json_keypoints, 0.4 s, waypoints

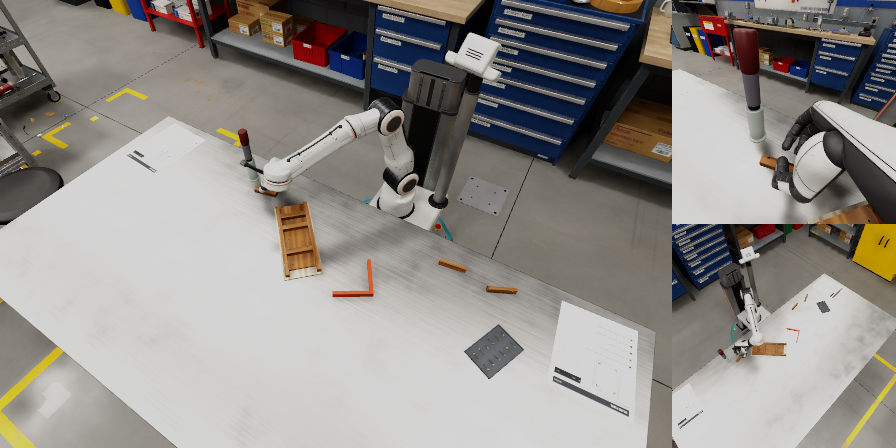R 417 -424 808, 10 -48 -87, -98 -22 1, 4, tips 24 49 155, 25 85 157, 9 62 105, -14 57 94, -30 55 84. Base. Camera 1155 350 1847, -53 -32 -78, -52 86 0
{"arm": {"points": [405.0, -365.7, 912.7, 428.2, -421.0, 808.1, 405.2, -426.1, 808.3], "thumb": [24.1, 48.5, 154.7], "index": [25.5, 85.0, 157.1], "middle": [9.0, 61.8, 105.0], "ring": [-13.8, 57.0, 93.7], "little": [-30.0, 55.3, 84.5]}, "base": [0.0, 0.0, 0.000]}

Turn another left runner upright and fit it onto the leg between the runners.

{"arm": {"points": [407.8, -369.5, 873.7, 432.2, -425.0, 769.5, 409.2, -430.1, 769.5], "thumb": [24.1, 48.6, 154.7], "index": [24.6, 84.4, 157.1], "middle": [9.0, 62.0, 105.2], "ring": [-13.9, 57.0, 93.6], "little": [-30.1, 55.2, 84.2]}, "base": [0.0, 0.2, 0.000]}
